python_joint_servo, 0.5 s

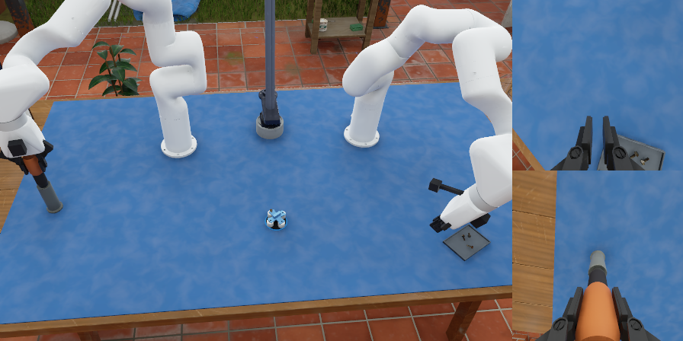R joints 8 -2 -63 125 -3 56 -64, 315 -702 190, 0 0 -100, -17 98 0, 38. L joints -32 27 18 104 6 68 -153, 536 416 90, -24 -31 -92, -72 70 -5, 14. Camera 1238 -154 1045, -70 6 -71, 8 100 0
right.servo_j([0.147, -0.042, -1.107, 2.177, -0.046, 0.983, -1.110])
right.gripper.move(0.038)
left.servo_j([-0.551, 0.479, 0.307, 1.823, 0.108, 1.181, -2.662])
left.gripper.move(0.014)

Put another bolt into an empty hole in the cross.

right.servo_j([0.147, -0.041, -1.107, 2.177, -0.046, 0.983, -1.109])
right.gripper.move(0.028)
left.servo_j([-0.587, 0.973, 0.240, 1.077, 0.055, 1.677, -2.717])
